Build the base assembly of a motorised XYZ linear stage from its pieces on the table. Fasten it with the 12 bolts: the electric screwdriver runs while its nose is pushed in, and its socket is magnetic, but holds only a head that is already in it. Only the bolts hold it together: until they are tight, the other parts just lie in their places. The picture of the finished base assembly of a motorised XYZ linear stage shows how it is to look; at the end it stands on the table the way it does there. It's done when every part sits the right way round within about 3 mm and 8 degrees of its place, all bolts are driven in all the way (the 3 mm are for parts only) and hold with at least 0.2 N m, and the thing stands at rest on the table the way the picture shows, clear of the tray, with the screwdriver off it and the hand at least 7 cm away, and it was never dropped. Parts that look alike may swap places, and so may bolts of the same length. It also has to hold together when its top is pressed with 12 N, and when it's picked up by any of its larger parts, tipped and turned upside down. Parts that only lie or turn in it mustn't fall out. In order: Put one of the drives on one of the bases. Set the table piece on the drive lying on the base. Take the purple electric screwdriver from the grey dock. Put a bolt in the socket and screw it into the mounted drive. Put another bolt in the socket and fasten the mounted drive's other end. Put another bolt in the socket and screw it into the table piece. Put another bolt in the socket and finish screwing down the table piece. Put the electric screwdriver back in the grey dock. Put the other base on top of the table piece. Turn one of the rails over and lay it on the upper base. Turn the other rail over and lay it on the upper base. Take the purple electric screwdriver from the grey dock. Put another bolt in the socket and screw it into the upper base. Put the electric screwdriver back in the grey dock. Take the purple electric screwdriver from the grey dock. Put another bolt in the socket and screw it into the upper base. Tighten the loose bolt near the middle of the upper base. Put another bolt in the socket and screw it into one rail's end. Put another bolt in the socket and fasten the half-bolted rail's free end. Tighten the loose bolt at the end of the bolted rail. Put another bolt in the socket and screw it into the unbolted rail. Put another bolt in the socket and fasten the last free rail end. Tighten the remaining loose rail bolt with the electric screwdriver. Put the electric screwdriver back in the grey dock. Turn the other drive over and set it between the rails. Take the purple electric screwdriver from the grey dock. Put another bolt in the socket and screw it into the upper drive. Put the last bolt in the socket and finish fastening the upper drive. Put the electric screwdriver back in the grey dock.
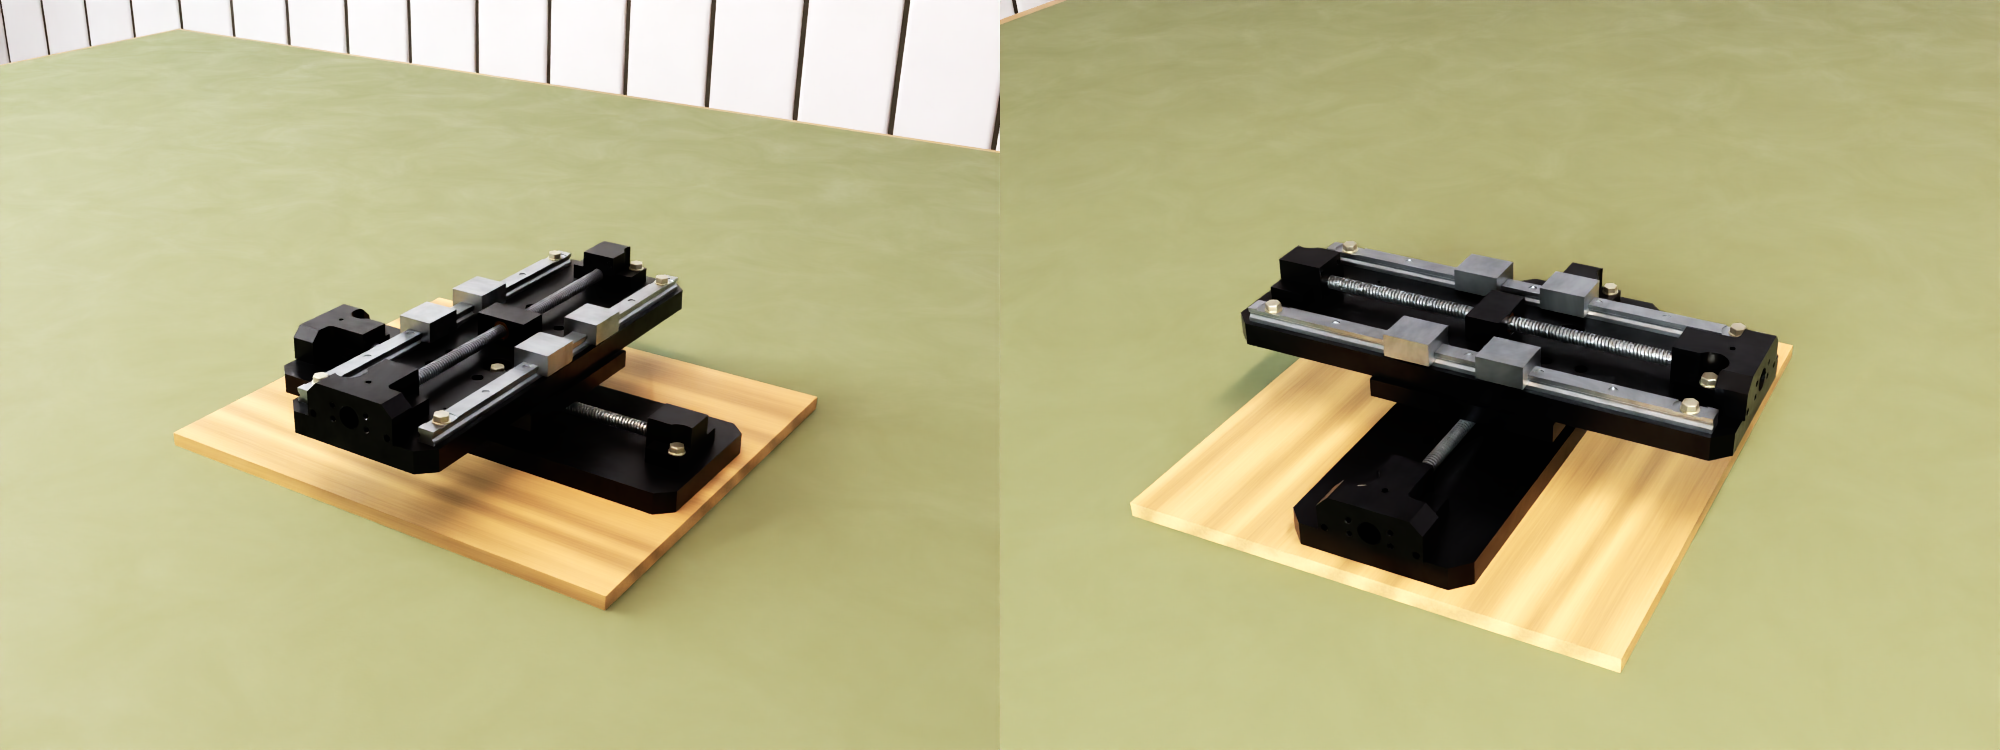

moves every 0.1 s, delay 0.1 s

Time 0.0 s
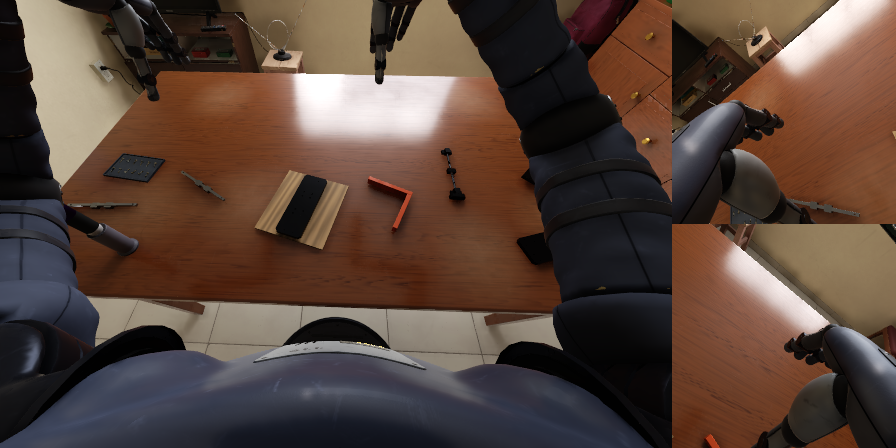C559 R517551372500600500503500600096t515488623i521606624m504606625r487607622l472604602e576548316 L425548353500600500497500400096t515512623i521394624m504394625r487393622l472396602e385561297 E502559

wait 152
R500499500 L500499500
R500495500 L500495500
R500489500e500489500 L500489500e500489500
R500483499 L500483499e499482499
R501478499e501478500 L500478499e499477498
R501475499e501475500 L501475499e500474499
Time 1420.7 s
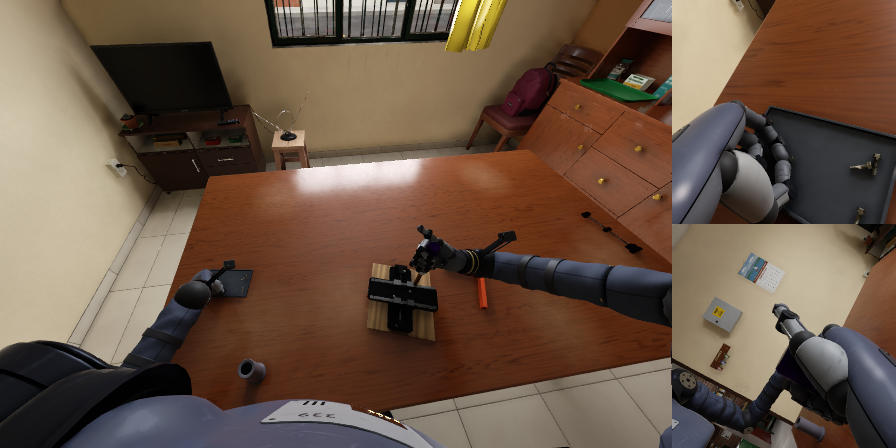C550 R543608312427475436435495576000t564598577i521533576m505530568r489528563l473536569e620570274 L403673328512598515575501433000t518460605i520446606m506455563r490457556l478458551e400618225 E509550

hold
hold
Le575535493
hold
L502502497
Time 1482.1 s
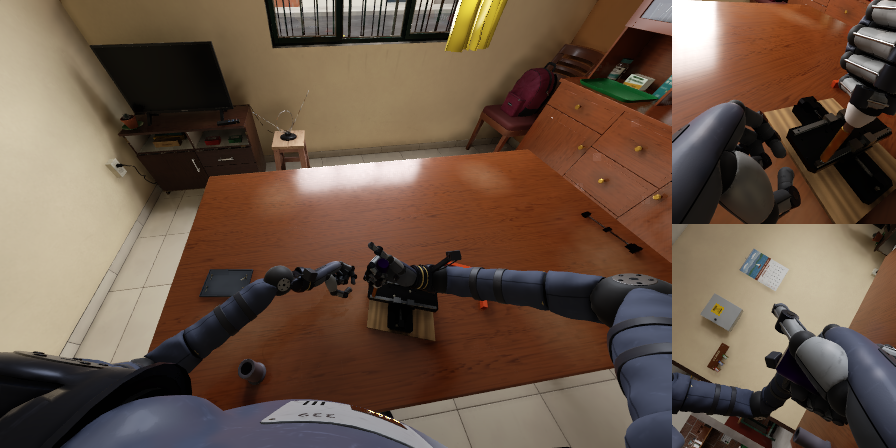C550 R516617306427474436436491576000t564597578i521533576m505530567r489528562l473536569e610582280 L510655319572561468459500409003t517466607i518440608m506457574r490459566l479461559e407624257 E509550

R499505498
R499505499
R499505499
R500504499r499502495
L500500501
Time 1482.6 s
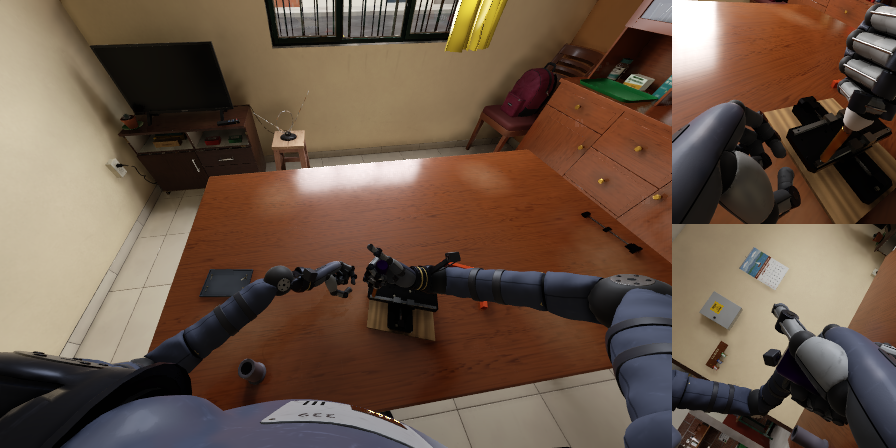C550 R515618306427476436436490576000t564597578i521533576m505530567r489528562l473535569e609582281 L510655319572561468459500409003t517466607i518440608m506457574r490459566l479461559e408624257 E509550

hold
R500504500r500502495
hold
hold
hold
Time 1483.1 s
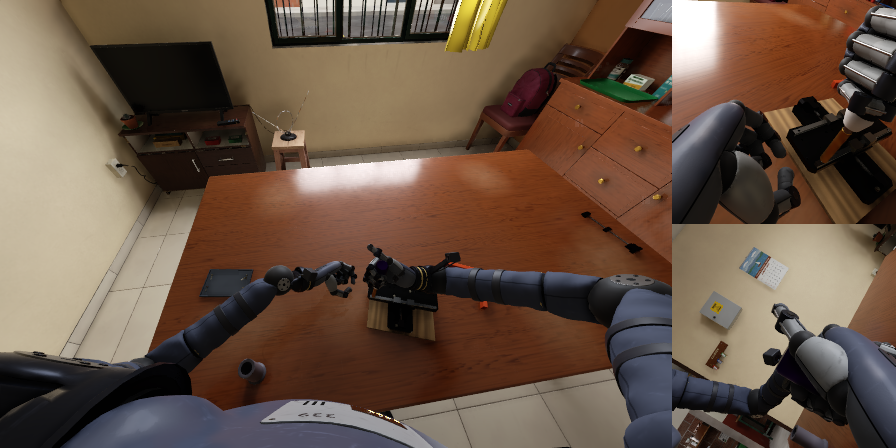C550 R515618306427475436436490576000t564597578i521533576m505530567r489528562l473535569e609582281 L510655319572561468459500409003t517466607i518440608m506457574r490459566l479461559e408624258 E509550

R500504499
hold
hold
hold
hold
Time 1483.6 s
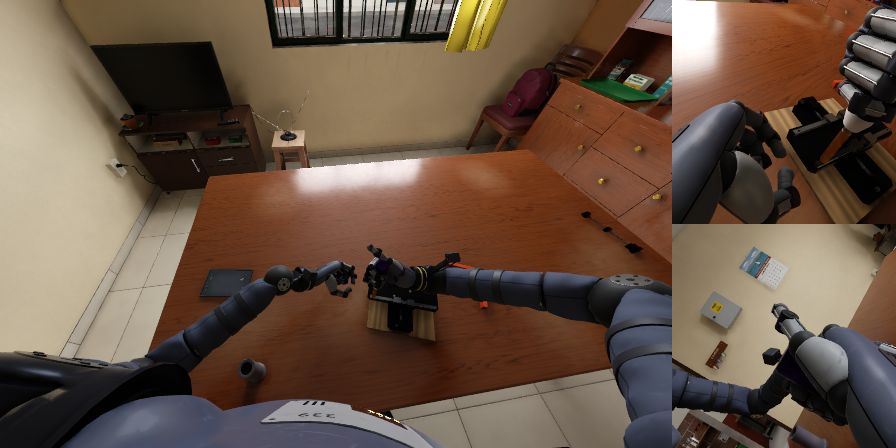C550 R515618306427476436436490576000t564597578i521533576m505530567r489528562l473535569e609583281 L510655319572561468459500409003t517466607i518440608m506457574r490459566l479461559e408624257 E509550

hold
hold
hold
hold
hold
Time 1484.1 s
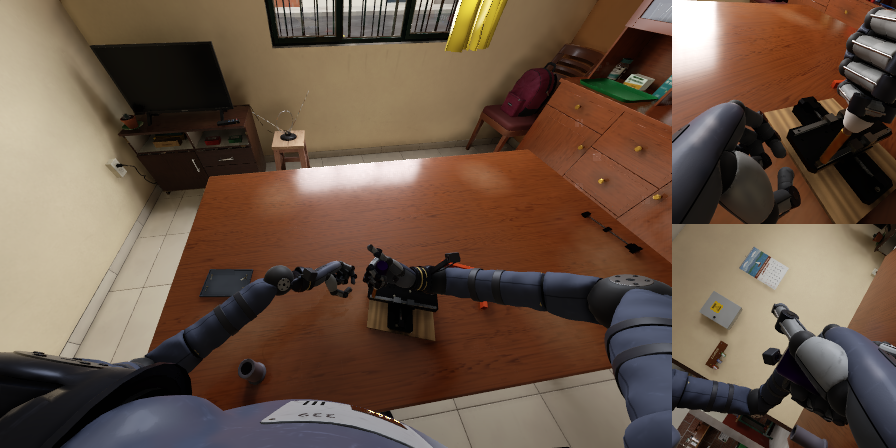C550 R515618306427476436436490576000t564597578i521533576m505530567r489528562l473535569e609583280 L510655319572561468459500409003t517466607i518440608m506457574r490459566l479461559e408624257 E509550

R500504500
hold
R500502500
R501500500
R501499500
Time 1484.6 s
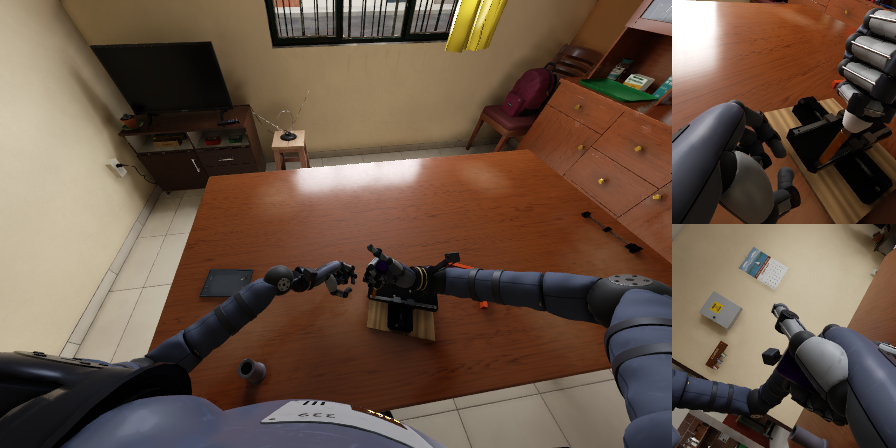C550 R515618306427475436436490576000t564597578i521533576m505530567r489528562l473535569e609583281 L510655319572561468459500409003t517466607i518440608m506457574r490459566l479461559e408624258 E509550

R501499500
R501499500
hold
hold
hold
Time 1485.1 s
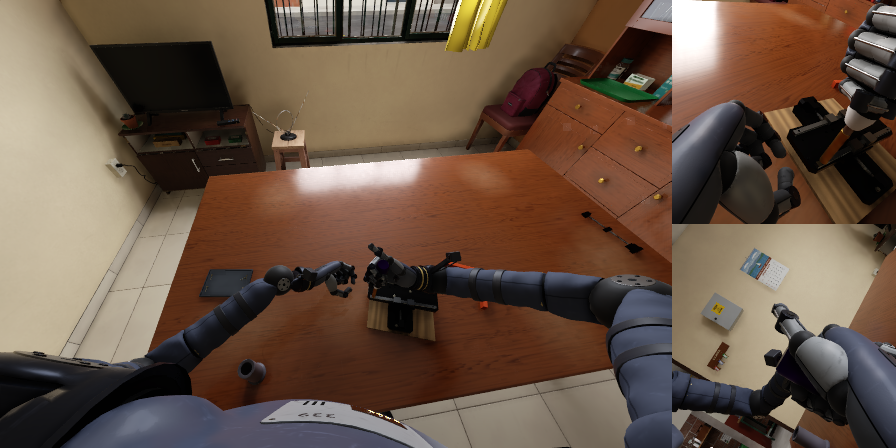C550 R516617306428474436436490576000t564597578i521533576m505530567r489528562l473535569e609582280 L510655319572561468459500409003t517466607i518440608m506457574r490459566l479461559e408624257 E509550

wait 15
R499500501
R498499502498500499500
R498498501499500498500
R499498498501500499500
R501497496502500500500
